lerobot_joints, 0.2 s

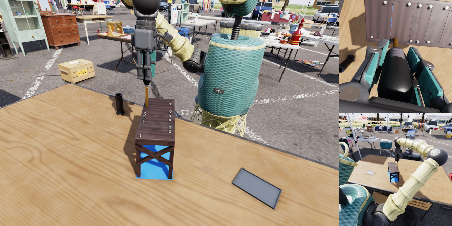R joints 145 36 52 96 -49 -87 121, 705 -186 334, 1 -1 -100, 97 24 1, 33. Torso joints 436. Base. Camera 1244 162 564, -77 -36 -53, -45 89 5
{"j1.pos": 144.5, "j2.pos": 35.9, "j3.pos": 52.2, "j4.pos": 96.5, "j5.pos": -49.3, "j6.pos": -86.9, "j7.pos": 121.0, "grip.pos": 30, "t1.pos": 435.7, "forward.pos": 0.0, "left.pos": 0.0, "turn_left.pos": 0.0}

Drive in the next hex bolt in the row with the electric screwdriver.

{"j1.pos": 144.3, "j2.pos": 36.0, "j3.pos": 52.0, "j4.pos": 96.7, "j5.pos": -49.3, "j6.pos": -86.7, "j7.pos": 121.0, "grip.pos": 21, "t1.pos": 435.4, "forward.pos": 0.0, "left.pos": 0.1, "turn_left.pos": 0.0}
